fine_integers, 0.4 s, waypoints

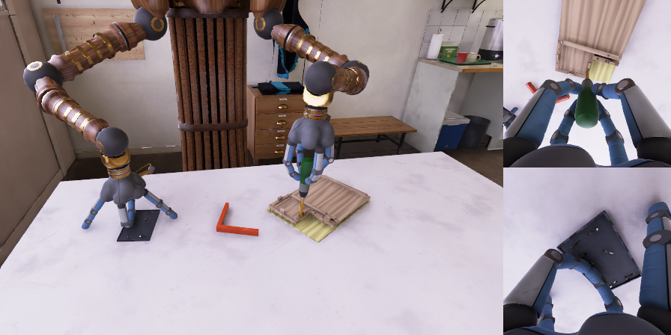R 644 -329 5, -1 0 -100, 100 0 -1, 0, tips 0 -7 162, 134 0 167, 0 7 162, -134 0 168. L 741 206 183, -1 -3 -100, -4 100 -3, 29, tips 0 25 178, 25 0 178, 1 -24 177, -24 0 177. Base. Camera 1468 -108 629, -86 18 -48, 19 98 1
64427,-32946,548,-22138,-22198,37,0,0,-703,16202,13408,-24,16746,17,740,16202,-13379,-26,16764,74054,20601,18325,572,-31289,459,2907,0,2497,17762,2485,31,17804,51,-2369,17746,-2362,13,17748,0,0,0

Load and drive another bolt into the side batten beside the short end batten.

64502,-33067,2529,-22144,-22191,33,0,0,-601,16108,13523,-22,16642,17,493,16011,-13042,-17,16973,74055,20574,17867,453,-31315,615,1397,400,-188,16167,-1612,-55,14921,47,1518,15065,1423,7,15058,12,-31,-3
